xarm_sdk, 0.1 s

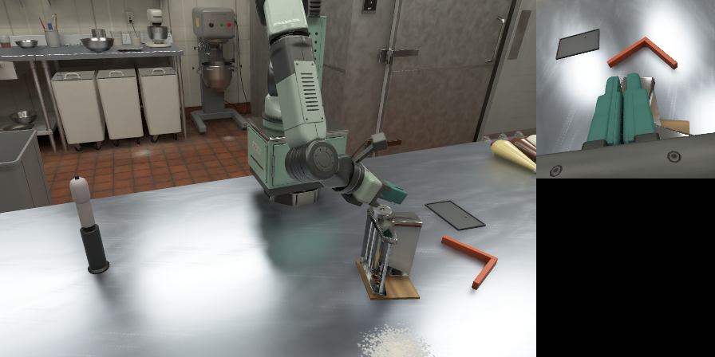R 459 17 224, 3 90 -44, 99 -8 -8, 6. Camera 975 -466 579, -84 32 -44, 35 94 1
arm.set_servo_cartesian([458.7, 16.9, 223.8, -169.9, -63.4, 76.6])
arm.set_gripper_position(55)

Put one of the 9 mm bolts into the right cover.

arm.set_servo_cartesian([452.7, -23.4, 216.4, -173.8, -71.5, 77.6])
arm.set_gripper_position(1)
